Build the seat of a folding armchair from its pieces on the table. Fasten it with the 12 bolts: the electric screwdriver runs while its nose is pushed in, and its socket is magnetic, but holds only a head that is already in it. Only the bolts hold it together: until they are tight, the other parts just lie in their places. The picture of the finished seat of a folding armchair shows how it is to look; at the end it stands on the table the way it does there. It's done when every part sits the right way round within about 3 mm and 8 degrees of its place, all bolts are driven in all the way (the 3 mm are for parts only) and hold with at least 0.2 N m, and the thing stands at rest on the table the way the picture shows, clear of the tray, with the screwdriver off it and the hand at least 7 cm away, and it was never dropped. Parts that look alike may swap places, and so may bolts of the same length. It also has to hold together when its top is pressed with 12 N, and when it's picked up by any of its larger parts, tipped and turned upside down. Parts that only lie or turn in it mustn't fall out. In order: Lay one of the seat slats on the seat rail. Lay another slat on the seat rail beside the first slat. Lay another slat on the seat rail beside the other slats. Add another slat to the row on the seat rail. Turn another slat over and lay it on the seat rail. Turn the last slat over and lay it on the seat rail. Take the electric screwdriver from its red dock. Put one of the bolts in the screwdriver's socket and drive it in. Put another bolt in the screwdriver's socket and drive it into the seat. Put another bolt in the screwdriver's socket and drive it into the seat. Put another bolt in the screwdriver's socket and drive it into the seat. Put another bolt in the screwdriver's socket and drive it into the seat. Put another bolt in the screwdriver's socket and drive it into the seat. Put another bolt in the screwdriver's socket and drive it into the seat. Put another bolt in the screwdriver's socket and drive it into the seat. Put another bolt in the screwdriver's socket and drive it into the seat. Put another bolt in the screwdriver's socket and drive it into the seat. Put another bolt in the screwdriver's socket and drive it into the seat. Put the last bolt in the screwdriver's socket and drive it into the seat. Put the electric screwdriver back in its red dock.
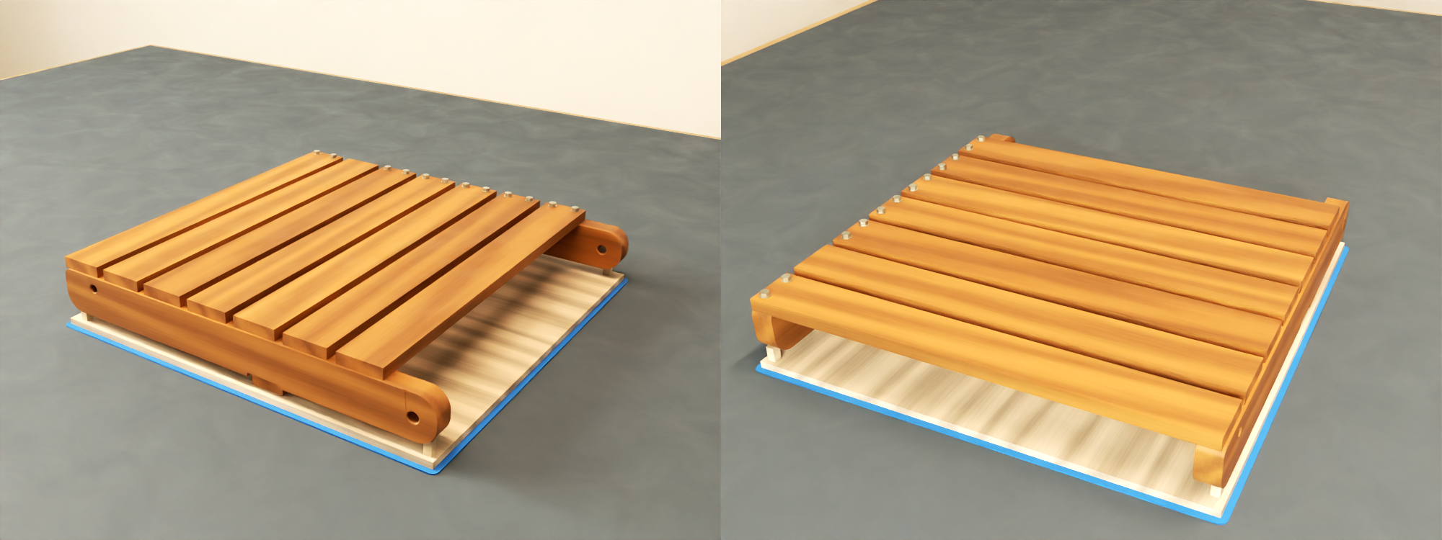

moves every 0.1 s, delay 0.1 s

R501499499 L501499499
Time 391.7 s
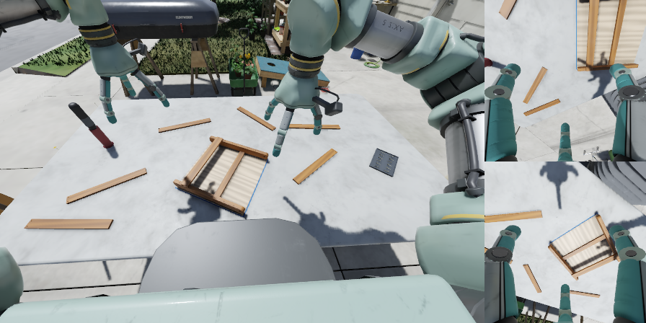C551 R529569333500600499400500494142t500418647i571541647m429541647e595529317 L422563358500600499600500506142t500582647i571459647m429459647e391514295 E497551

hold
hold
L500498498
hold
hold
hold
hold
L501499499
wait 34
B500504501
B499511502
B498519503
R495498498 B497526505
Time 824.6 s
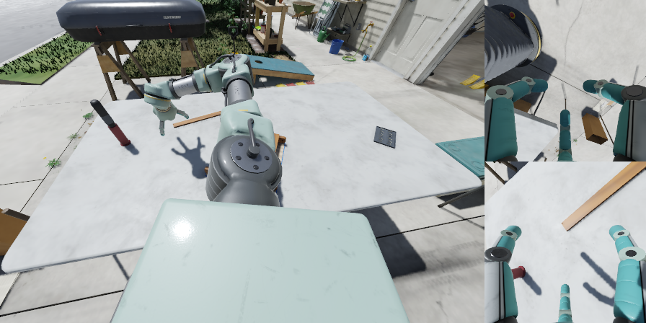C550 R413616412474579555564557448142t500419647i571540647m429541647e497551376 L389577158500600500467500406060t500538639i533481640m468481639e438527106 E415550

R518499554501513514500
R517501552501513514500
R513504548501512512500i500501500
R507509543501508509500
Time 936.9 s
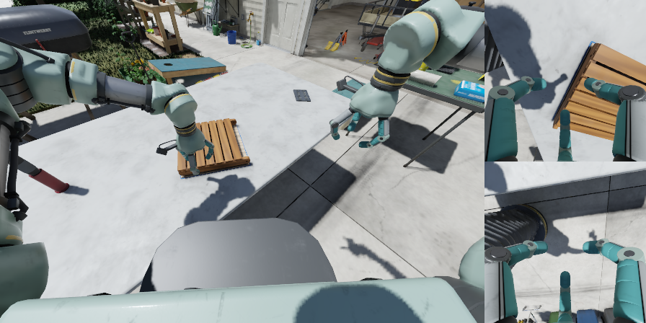C551 R578578338501600500600499504060t500462640i533519640m467519639e625525287 L459613344500600501408499540066t500541643i535479643m465479643e404523309 E497550

B459546426
B461545428
B463542434
B467536443
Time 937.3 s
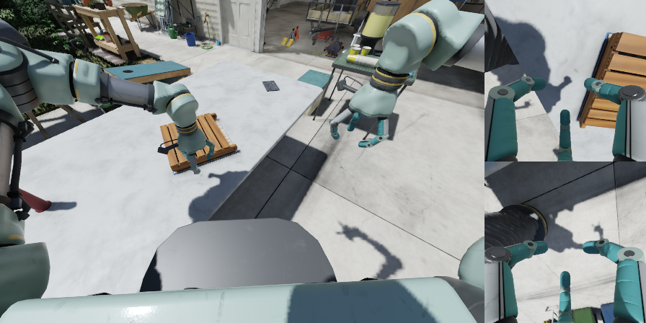C550 R578578340500600500600500504060t500462640i533519640m467519639e625525288 L459613345500600501408499540066t500541643i535479643m465479643e406524311 E498550

B473529453
B481520466
B489511481
hold
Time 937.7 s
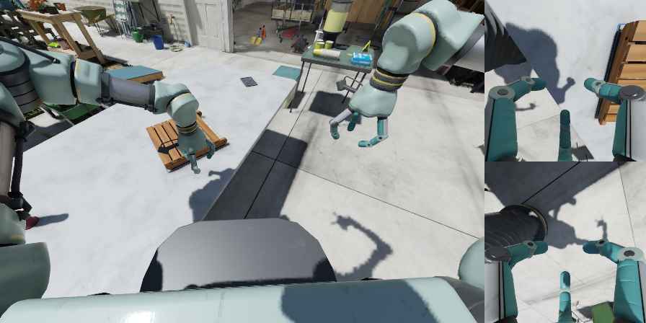C550 R579577340501600500600499504060t500462640i533519640m467519639e626525288 L460613346500600501408500540066t500541643i535479643m465479643e407524312 E498550

hold
hold
hold
hold
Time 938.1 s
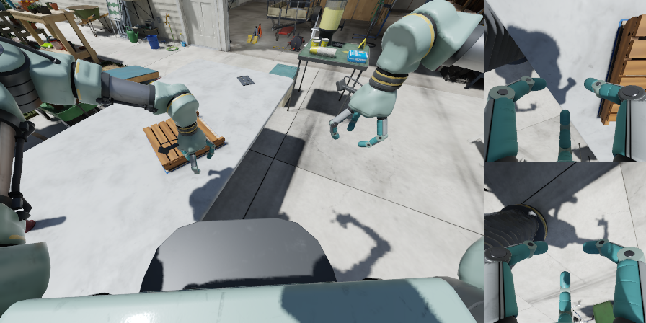C551 R578578340501600500600499504060t500462640i533519640m467519639e625525287 L460614345499600500408499540066t500541643i535479643m465479643e406524310 E498550

hold
hold
hold
hold
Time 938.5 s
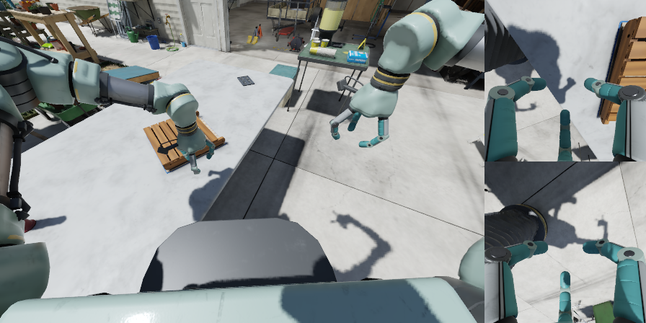C550 R579578339501600500600499504060t500462640i533519640m467519639e626525288 L460613345500600501408499540066t500541643i535479643m465479643e406524310 E498550

hold
hold
hold
hold
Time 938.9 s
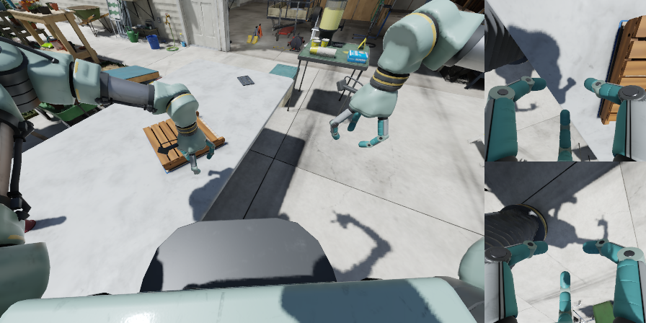C551 R579578339501600500600499504060t500462640i533519640m467519639e626525288 L460613345500600501408499540066t500541643i535479643m465479643e406524310 E498550

hold
hold
E508500
E530500
E562500
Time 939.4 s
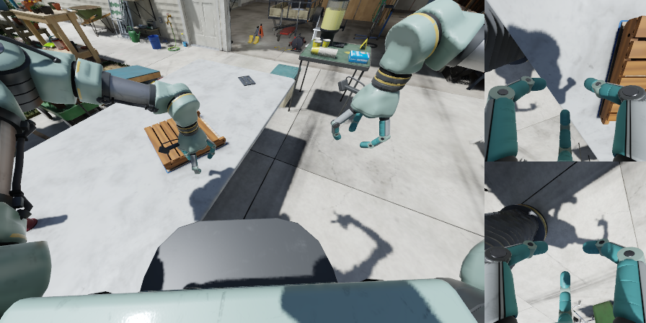C551 R580578338501600500600499502060t500462640i533519640m467519639e627525286 L462613345500600501409499542066t500541643i535479643m465479643e407524312 E498550

E596500
E622500
E637500
E638500
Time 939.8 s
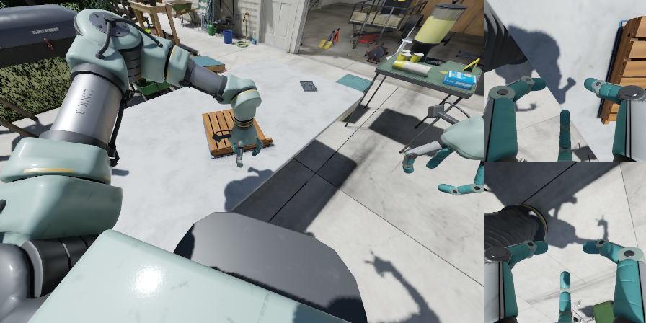C550 R616578297501600500593499463060t500462640i533519640m467519639e638525231 L510613351500600501433499574066t500541643i535479643m465479643e447524342 E522550

E625500
E599500
E563500
hold
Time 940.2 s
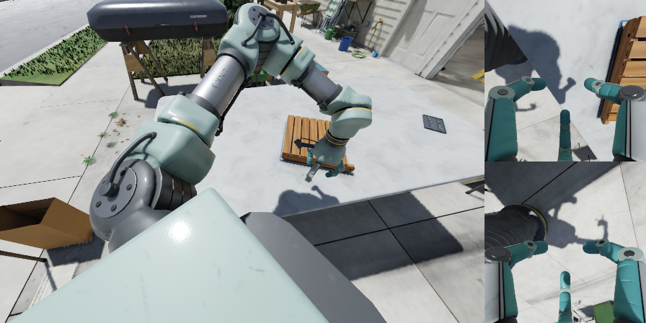C550 R634578237500600500565499424060t500462640i533519640m467519639e623525167 L564613333500600501475499597066t500541643i535479643m465479643e504524354 E549550

hold
hold
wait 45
L497499501500501500500
L493497505500503500500
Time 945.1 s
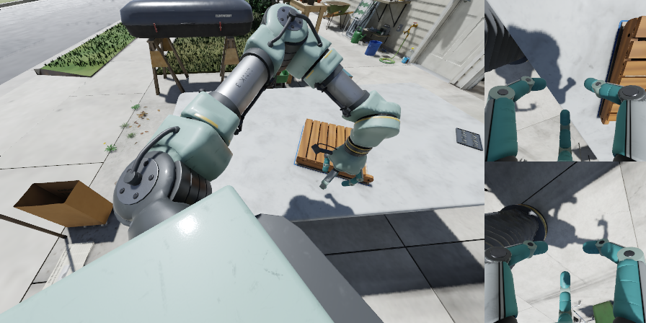C550 R634578222500600500556499417060t500462640i533519640m467519639e615525154 L575613325500600501485499599066t500541643i535479643m465479643e518524353 E556550

L486494511500507500500
L474490520500513500500
L464487528500518500500
L457485535500521500500e450500521
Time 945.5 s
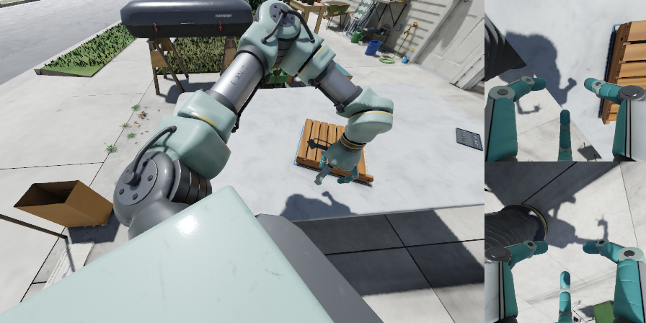C550 R634578222500600500556499417060t500462640i533519640m467519639e615525154 L571612329500600501494499600066t500541643i535479643m465479643e512522355 E556550

L455485537500523500500
L454485537500523500500e443508519
L455485537500524500500t500499500i498501500m502501500e443510515
L455485537500524501500i500501500m500501500e443514512
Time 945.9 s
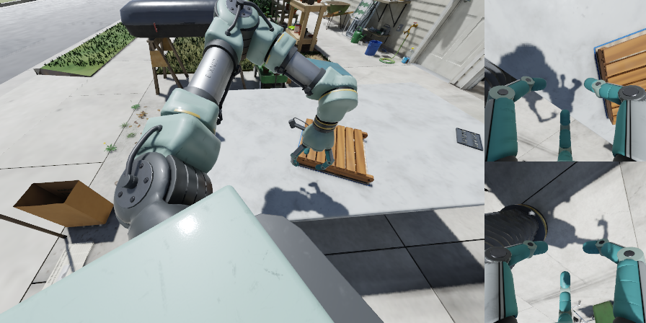C550 R634578222500600500556499417060t500462640i533519640m467519639e615525154 L555606342501600500523499597066t500541643i535479643m465479643e491522363 E556550

L455485537500524501500e445514508
L455483537500523501500t500500499e446515505
L454482536501523500500m500500499
L455483536501524500500e452514498
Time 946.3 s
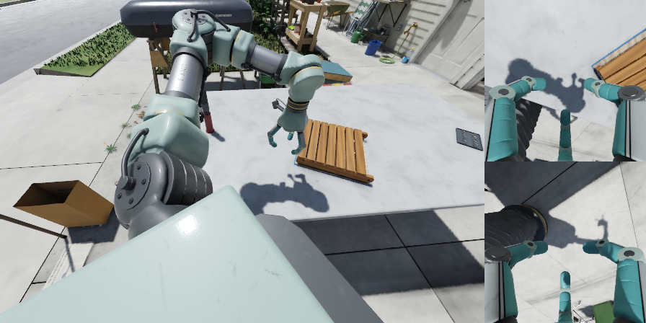C550 R634578222500600500556499417060t500462640i533519640m467519639e615525154 L537601356501600499552500585065t500540643i535480643m465480643e468528366 E556550

L456484535501524501500
L457485534500524501500e461516495
L457485533500524501500i500500499
L458485534500524501500
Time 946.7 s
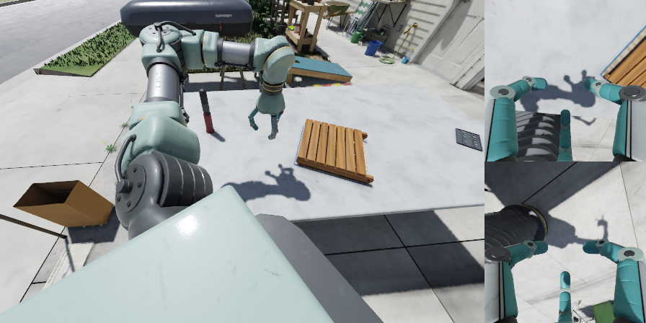C550 R634578222500600499556499417060t500462640i533519640m467519639e615525154 L521595370501600500576499565065t500541642i535480643m465480642e450533365 E556550

L458485536501524501500e474513493
L456486537501524500500
L454487537501524500500
L454486536501524501500
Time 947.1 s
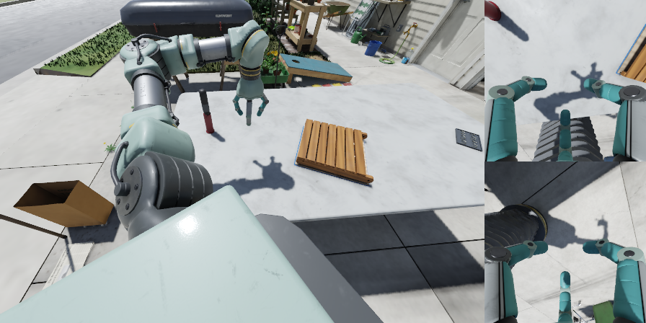C550 R634578222500600499556499417060t500462640i533519640m467519639e615525154 L504590384501600499592499539065t500540642i535480642m465480642e437539361 E556550

L454485536501524501500
L454483536500524501500
L454482535500524501500
L455481535501524501500
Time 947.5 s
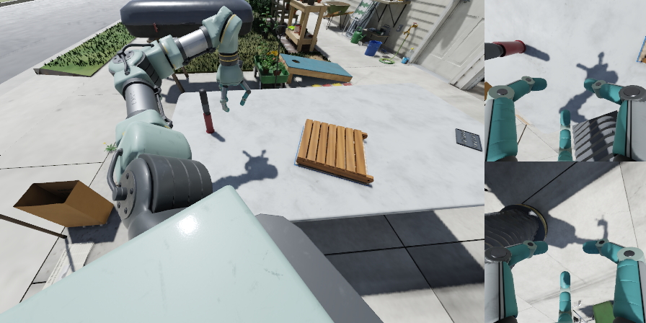C550 R634578222500600499556499417060t500462640i533519640m467519639e616525154 L486585398501600499600499509065t500540642i535480642m465480642e431544358 E556550

L456481534501524501500
L456482534501524501500
L456484534501524501500
L457486535501524501500
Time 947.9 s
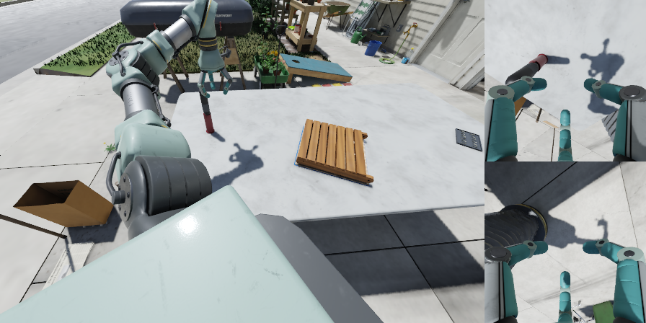C550 R634578222501600499556499417060t500462640i533519640m467519639e616525154 L469579412502600498598498478065t500540642i535480642m465480642e430543358 E556550

L461489532501523501500
L472498523502516501500
L484508512502508501500
L494513504501503501500
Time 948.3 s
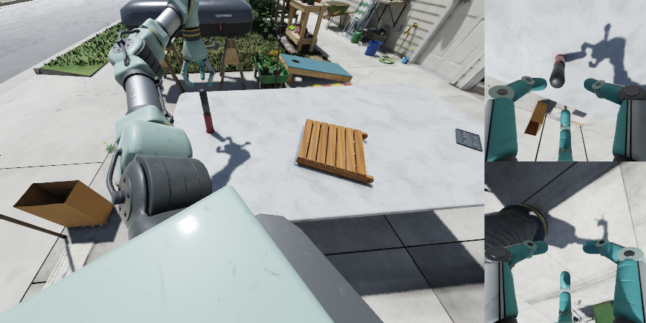C550 R634578222501600499556499417060t500462640i533519640m467519639e616525154 L456576423502600498589498454065t500540642i535480642m465480642e435537360 E556550

L498510500
L500505498
hold
hold
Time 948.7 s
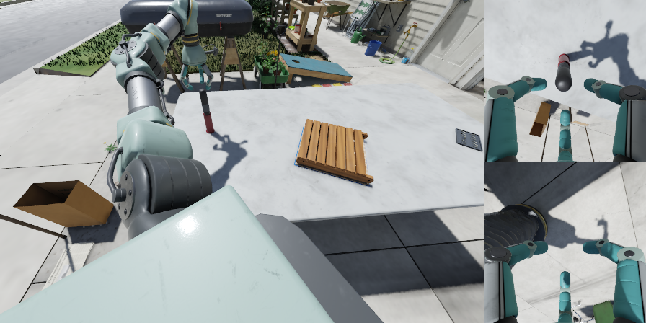C550 R634578222501600499556499417060t500462640i533519640m467519639e616525154 L453581425501600499587499450065t500540642i535480642m465480642e434539360 E556550

hold
hold
hold
hold
hold
hold
hold
L499498498
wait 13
L500502500
L500507502
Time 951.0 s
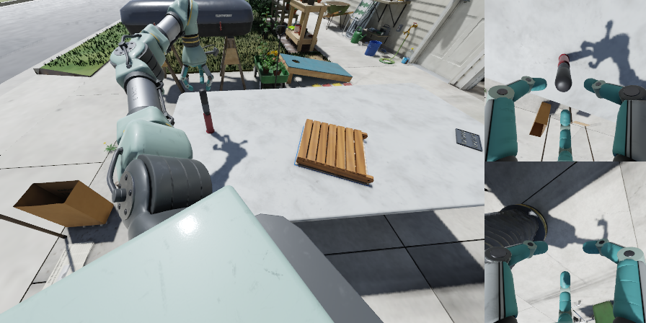C550 R634578222501600499556499417060t500462640i533519640m467519639e616525154 L453581425501600499587499450065t500540642i535480642m465480642e434539360 E556550

L501516503
L501525502501500501500
L500532500
L499534499
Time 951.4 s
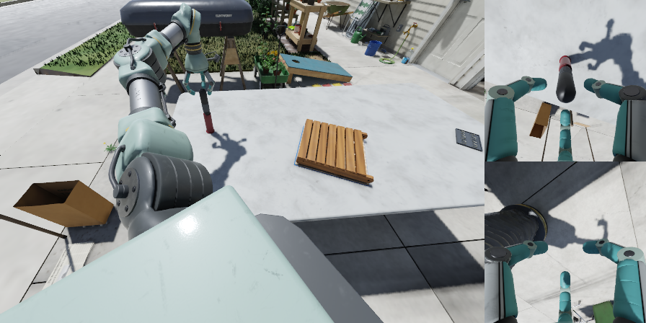C550 R634578222500600499556499417060t500462640i533519640m467519639e616525154 L453589427500600499587500450065t500540642i535480642m465480642e435541360 E556550

L499534498
L500533497
L501525497
L500516498
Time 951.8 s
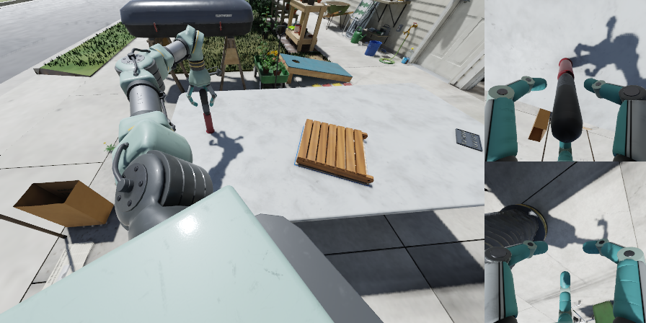C550 R634578222501600499556499417060t500462640i533519640m467519639e616525154 L454603426499600499587500450065t500540642i535480642m465480642e433546360 E556550

L500507498
L499502498
L500499498500500499500
hold
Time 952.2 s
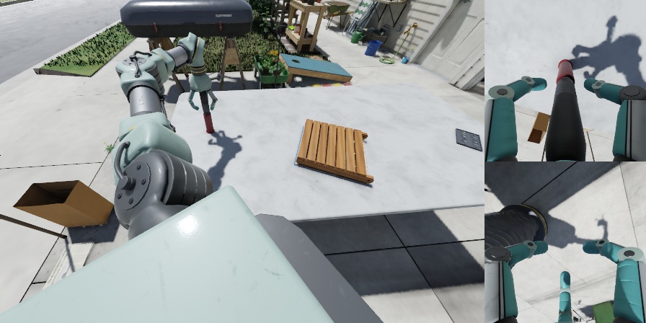C550 R634578222501600499556499417060t500462640i533519640m467519639e616525154 L454606426500600500587500450065t500540642i535480642m465480642e432547359 E556550

hold
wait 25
L500499499
L500500499
L500501499
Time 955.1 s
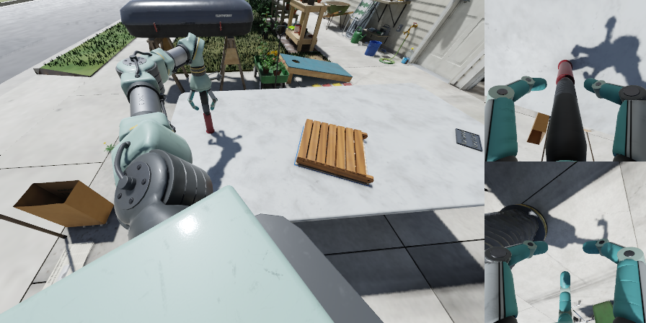C550 R634578222501600499556499417060t500462640i533519640m467519639e616525154 L454606426500600499587500450065t500540642i535480642m465480642e432547359 E556550

L500501498
L500501498
L500501499
L500500499
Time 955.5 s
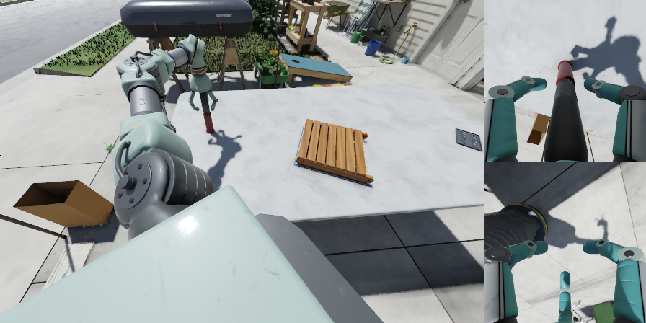C550 R634578222501600499556499417060t500462640i533519640m467519639e616525154 L454608426500600499587500450065t500540642i535480642m465480642e433547360 E556550

hold
L500498498
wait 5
Lt500497497i494503493m505503493
Lt500489492i489506490m510506490
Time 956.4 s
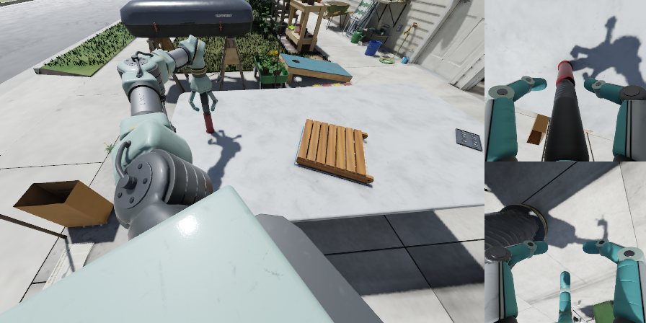C550 R634578222501600499556499417060t500462640i533519640m467519639e616525154 L454608427500600499587500450064t500540642i535480642m465480642e433547360 E556550

Lt500488491i490505492m510505492
Li491505497m509505497
Li490506499m509505499
Lt500498500i495503500m505503500
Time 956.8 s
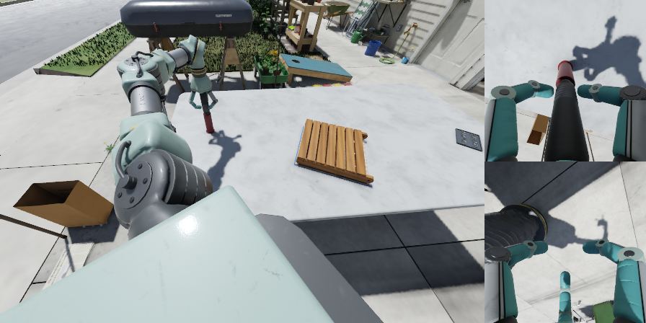C550 R634578222501600499556499417060t500462640i533519640m467519639e616525154 L454608427500600499587500450037t500528633i522487633m477487633e433547360 E556550

Lt500497500i495503500
Lt500494499i500499499m500500499
Lt500494499
Lt500499499i497501498m503502498
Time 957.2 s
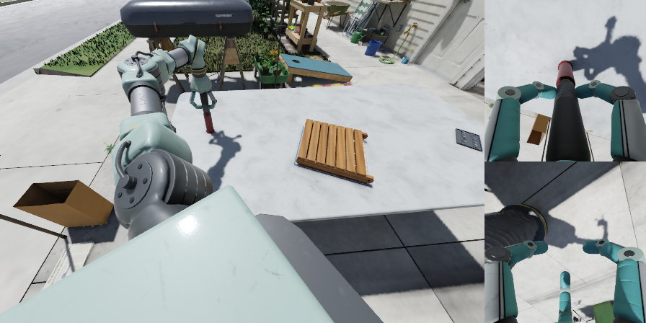C550 R634578222501600499556499417060t500462640i533519640m467519639e616525154 L454608427500600499587500450031t500524633i520489633m479488633e433547360 E556550

Lt500499499i493504497m507504497
Lt500497497i491506495m510505495
Lt500495497i491505495
hold
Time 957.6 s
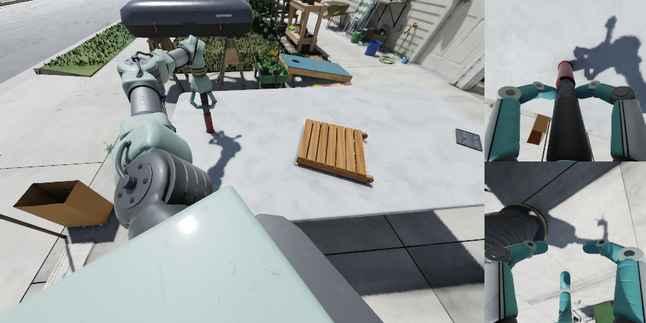C550 R634578222501600499556499417060t500462640i533519640m467519639e616525154 L454608427500600499587500450029t500524632i519490632m480489633e433547360 E556550

Li492504496
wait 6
Lt500494497i489505494m511506494
Lt500488493i482509488m518510488
Lt500483490i477513482m523513482
hold
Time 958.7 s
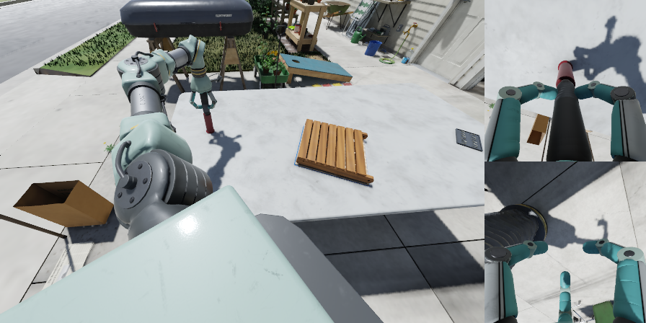C550 R634578222501600499556499417060t500462640i533519640m467519639e616525154 L454608427500600499587500450028t500524632i518490632m481489633e433547360 E556550

Lm524513481
L500496498i477513482
L500493498
L500489498
L499485498m524512481
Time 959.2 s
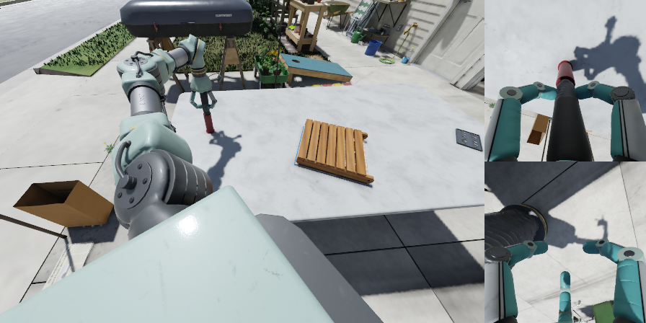C550 R634578222501600499556499417060t500462640i533519640m467519639e616525154 L454607426500600499587500450028t500523632i518490632m481489633e433547359 E556550

L499479498
L499473498
L500465498m523512482
L501459497i477512482
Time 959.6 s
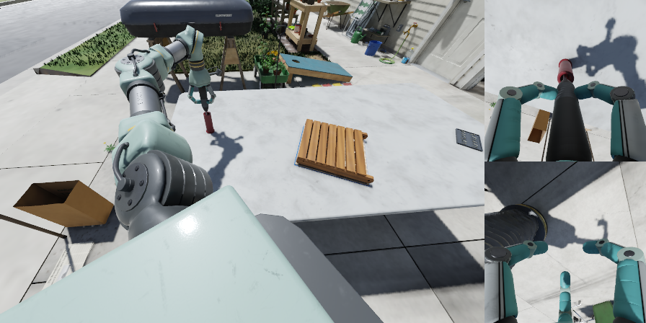C550 R634578222501600499556499417060t500462640i533519640m467519639e616525154 L454600426500600500587499450028t500523632i518490632m481489633e433546359 E556550

L502456497
L502455498
L501457498t500484490
L500461497
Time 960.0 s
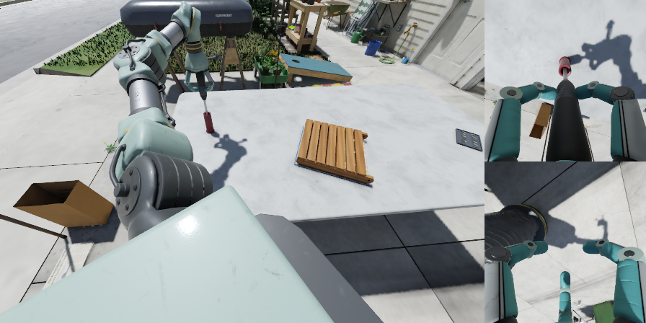C550 R634578222501600499556499417060t500462640i533519640m467519639e616525154 L454586426501600500587499450028t500523632i518490632m481489633e435541360 E556550

L500469497i478512483
L499478498
L499488498
hold
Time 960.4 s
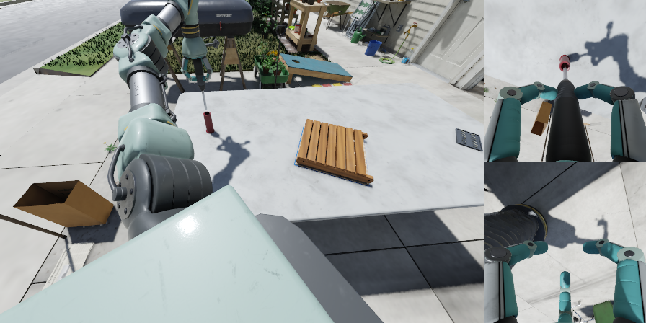C550 R634578222500600499556499417060t500462640i533519640m467519639e616525154 L454575426500600499587499450028t500523632i518490632m481489633e437536361 E556550

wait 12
Lm523511483
hold
hold
hold
hold
hold
hold
hold
hold
hold
Lt500485490
hold
hold
hold
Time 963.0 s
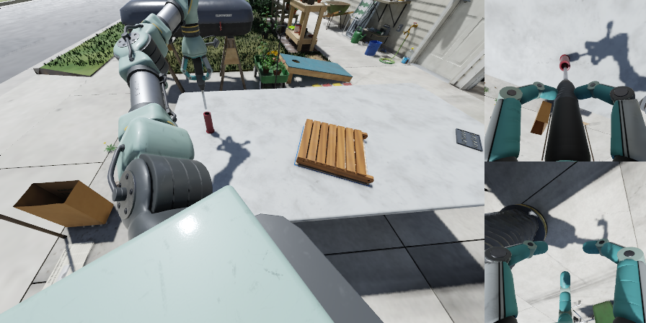C550 R634578222501600499556499417060t500462640i533519640m467519639e616525154 L454574426500600499587500450028t500523632i518490632m481489633e438535361 E556550

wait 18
Lm524510483
hold
hold
hold
hold
Lm523511483
hold
Li477511483
hold
hold
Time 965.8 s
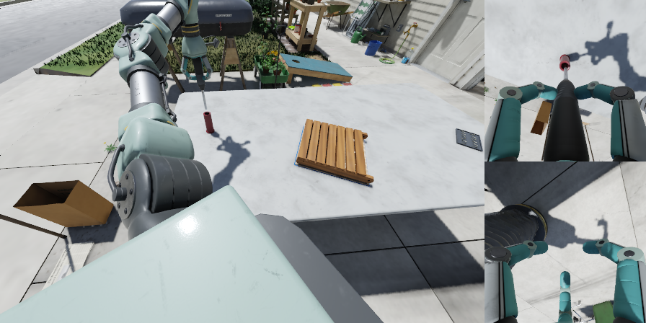C550 R634578222501600499556499417060t500462640i533519640m467519639e616525154 L454574426500600499587500450028t500523632i518490633m481489633e438535361 E556550

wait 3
L500492498
L500482498
L499474498
L499471497
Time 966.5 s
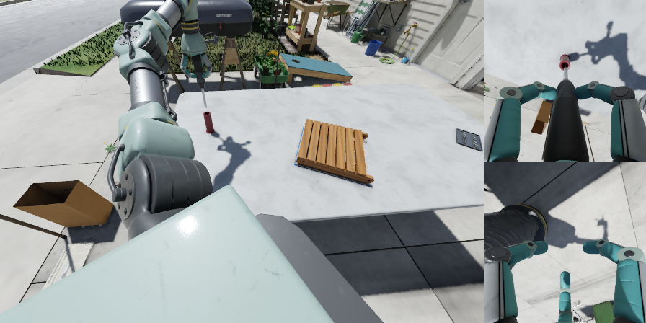C550 R634578222501600499556499417060t500462640i533519640m467519639e616525154 L454572426500600499587499450028t500523632i518490633m481489633e439534361 E556550

L499475497
L499484498
hold
hold
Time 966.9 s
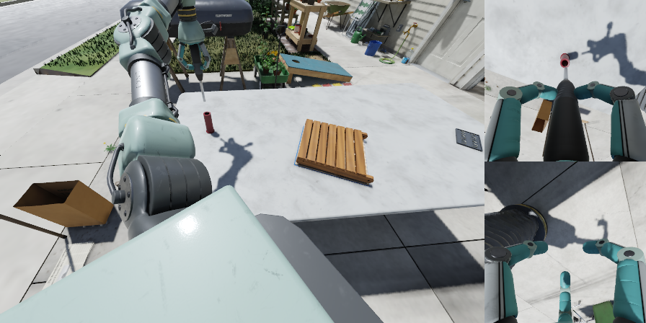C550 R634578222500600499556499417060t500462640i533519640m467519639e616525154 L454564426500600499587499450028t500523632i518490633m481489633e442528361 E556550

hold
hold
hold
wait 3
B503497502
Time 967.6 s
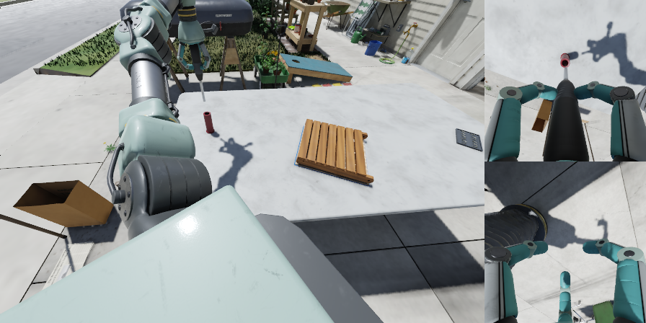C550 R634578222501600499556499417060t500462640i533519640m467519639e616525154 L454564426500600499587500450028t500523632i518490633m481489633e442528361 E556550

B508492507
B514486513
B520480518
B527474523
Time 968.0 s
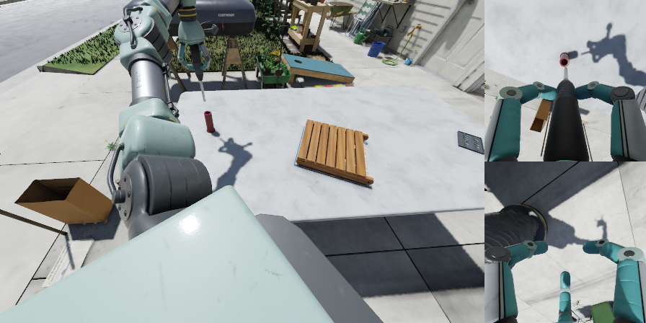C550 R635578221501600499556499417060t500462640i533519640m467519639e617525154 L455564426501600499587499450028t500523632i518490633m481489633e444528361 E556550

Li477511482 B533469528
B537465532
B541461536
B545458539
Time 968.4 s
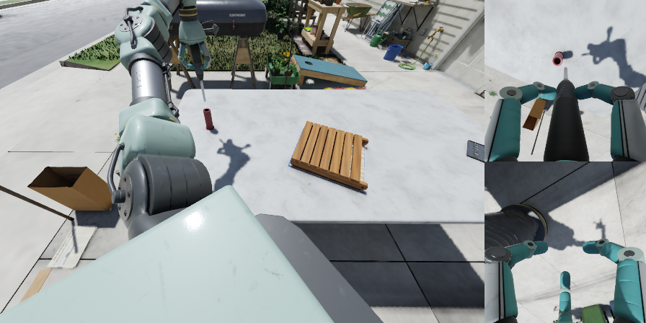C550 R635578222500600499556499417060t500462640i533519640m467519639e616525154 L455564426500600499587500450028t500523632i518489633m481489633e443528361 E556550

B548455541
B550453543
Lt500486491 B551452544
B551452544
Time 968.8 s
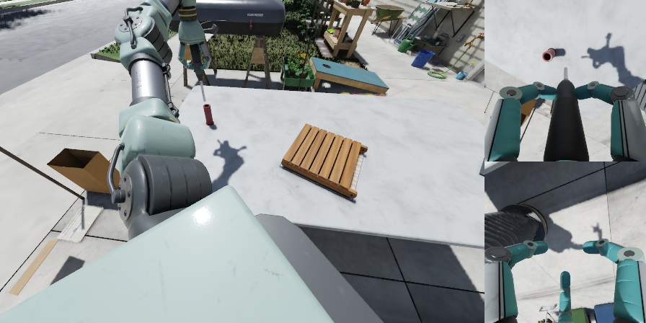C550 R635578222501600499556499417060t500462640i533519640m467519639e616525154 L454564426500600499587499450028t500523632i518489633m481489633e443528361 E556550

B551452544
B550454543
B547456541
B544458538
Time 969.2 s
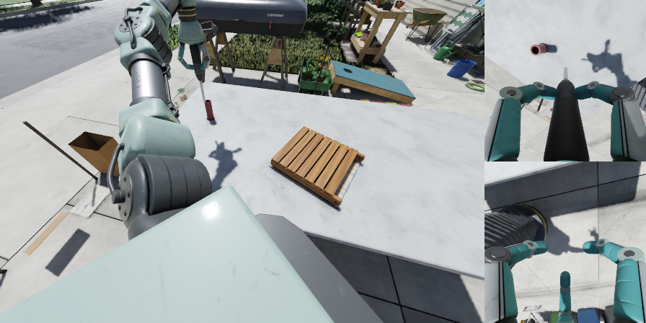C550 R634578222500600499556499417060t500462640i533519640m467519639e615525155 L454564427500600499587500450028t500523632i518490633m481489633e442528361 E556550

B541461535
B536466531
B531471527
B525475522
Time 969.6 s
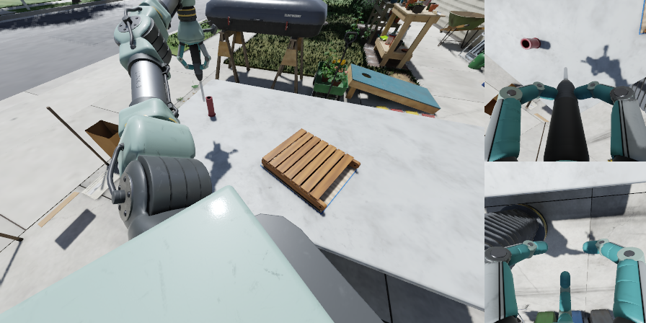C550 R634579222500600499556499417060t500462640i533519640m467519639e615525154 L454564426500600500587500450028t500523632i518490633m481489633e441528361 E556550

B520481518
B513487512
B507493506
B503496503
